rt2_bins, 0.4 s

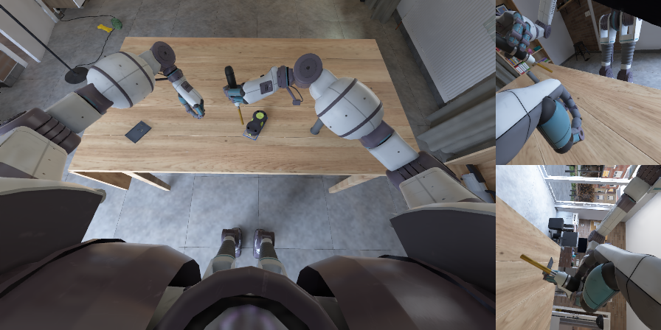R 587 77 1033, 53 71 -46, -74 65 17, 25, tips 22 36 153, 30 81 155, 6 81 154. L 597 276 855, -13 4 -99, 43 90 -2, 0, tips 25 -49 132, 28 -65 135, 9 -56 78. Base. Camera 109 3 1503, 36 2 -93, 6 -100 0

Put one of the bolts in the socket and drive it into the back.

0 133 135 156 159 80 132 235 128 128 128 128 128 128 128 128 128 128 128 128 128 128 128 254 128 128 128 128 128 128 128 128 128 128 128 128
